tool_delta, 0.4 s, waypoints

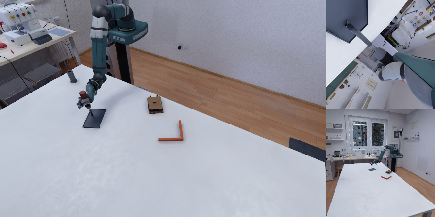R -454 638 655, -75 0 -66, 66 -6 -75, 0, tips 35 65 102, 20 40 65, 6 40 64. Base. Camera 780, 1 71 70, 100 -2 0

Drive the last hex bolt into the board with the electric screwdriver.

R501500472498501500500t500501500i501509494m500506495 B500500500
